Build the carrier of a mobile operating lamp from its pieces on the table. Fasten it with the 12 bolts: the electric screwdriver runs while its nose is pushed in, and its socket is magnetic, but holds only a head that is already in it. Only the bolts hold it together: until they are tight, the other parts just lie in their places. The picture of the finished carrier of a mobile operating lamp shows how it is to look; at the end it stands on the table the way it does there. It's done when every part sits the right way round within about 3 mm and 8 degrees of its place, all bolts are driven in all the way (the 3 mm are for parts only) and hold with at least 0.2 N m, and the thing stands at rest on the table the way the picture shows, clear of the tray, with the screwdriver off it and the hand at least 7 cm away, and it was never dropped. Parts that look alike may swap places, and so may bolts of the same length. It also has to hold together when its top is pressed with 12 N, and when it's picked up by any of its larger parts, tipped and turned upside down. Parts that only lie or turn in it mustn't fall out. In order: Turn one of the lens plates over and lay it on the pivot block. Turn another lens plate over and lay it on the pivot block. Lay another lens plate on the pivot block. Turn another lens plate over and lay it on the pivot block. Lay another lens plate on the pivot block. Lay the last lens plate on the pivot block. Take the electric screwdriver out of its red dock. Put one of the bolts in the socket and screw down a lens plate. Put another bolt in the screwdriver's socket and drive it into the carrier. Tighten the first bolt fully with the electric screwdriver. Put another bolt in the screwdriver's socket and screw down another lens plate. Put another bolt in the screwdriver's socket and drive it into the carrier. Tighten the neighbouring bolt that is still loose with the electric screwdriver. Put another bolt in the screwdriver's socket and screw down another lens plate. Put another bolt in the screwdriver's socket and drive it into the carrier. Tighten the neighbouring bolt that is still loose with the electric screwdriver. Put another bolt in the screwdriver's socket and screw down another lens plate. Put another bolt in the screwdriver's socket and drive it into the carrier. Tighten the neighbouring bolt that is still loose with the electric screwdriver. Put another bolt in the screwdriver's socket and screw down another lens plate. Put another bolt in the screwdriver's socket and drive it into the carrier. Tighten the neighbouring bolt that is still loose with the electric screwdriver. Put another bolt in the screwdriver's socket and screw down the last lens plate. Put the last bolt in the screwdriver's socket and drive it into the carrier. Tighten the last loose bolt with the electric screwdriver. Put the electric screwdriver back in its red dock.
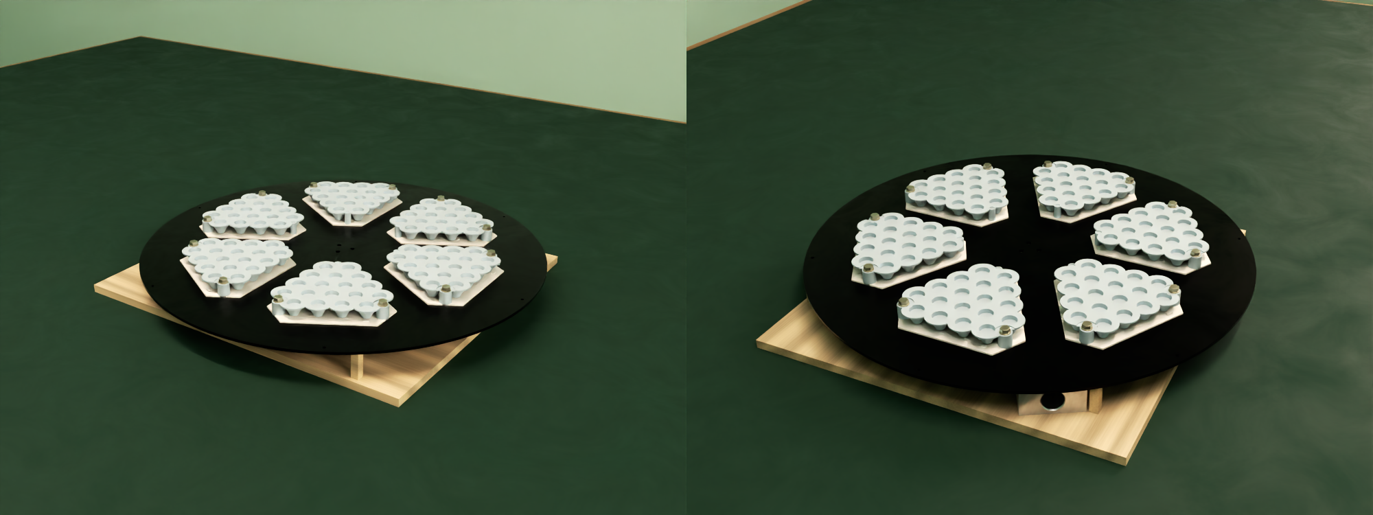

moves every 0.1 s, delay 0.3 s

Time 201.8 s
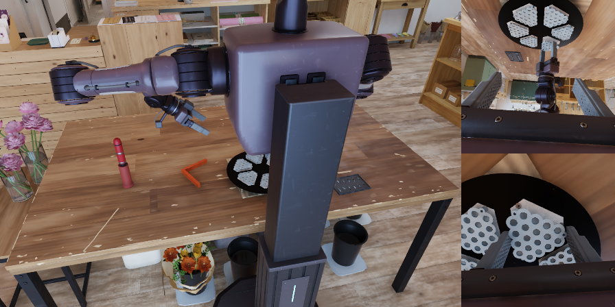C535 R549706542501600501597500475076e610606512 L476649515575564515480501598099e404573436

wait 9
R501500499
hold
hold
hold
R501503500
R502506501
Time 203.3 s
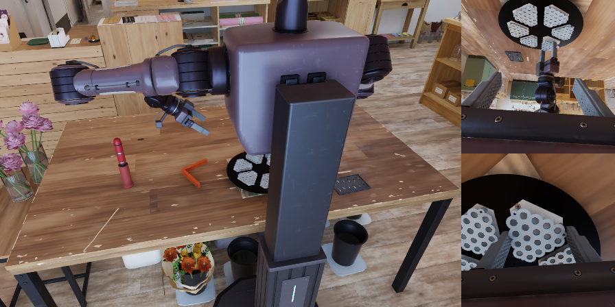C535 R549706542500600501597500474076e610606512 L476649515575564515480501598099e404573436

R503507501
R502507501
R500506500
R500503499
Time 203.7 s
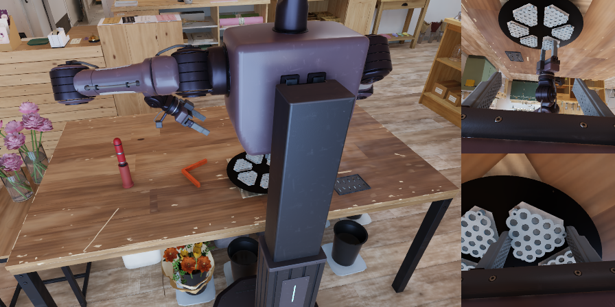C535 R550708543501600501597500474076e610606512 L476649515575564515480501598099e404573436

R500501499
R500501499499500500514
R500501499499500500511
hold
